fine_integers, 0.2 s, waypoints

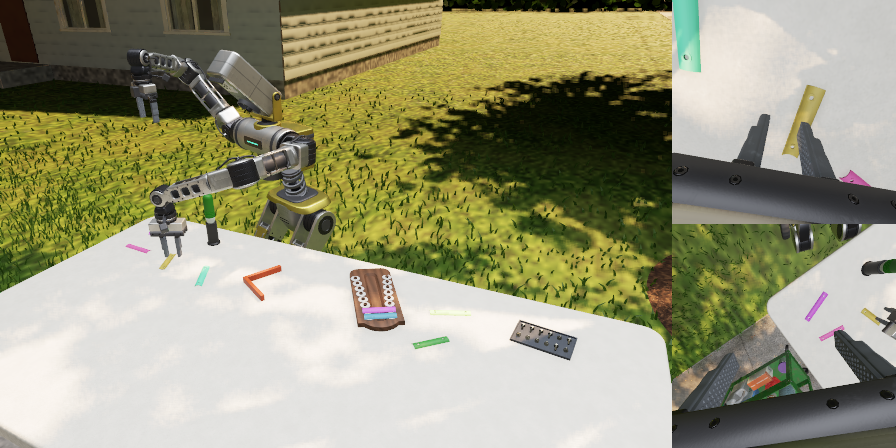R 376 -275 422, 0 0 -100, 0 100 0, 110. L 515 79 39, -1 0 -100, 73 -68 -1, 33. Base. Camera 1077 1545 835, -60 -67 -43, -74 67 -2
37610,-27539,42215,18,-31406,7,11000,51547,7873,3918,-28742,-12546,68,3276,0,0,0

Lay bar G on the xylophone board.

37590,-27512,42224,18,-31404,-2,11000,52536,5972,3319,-29041,-11929,-59,3276,5,-2,-2
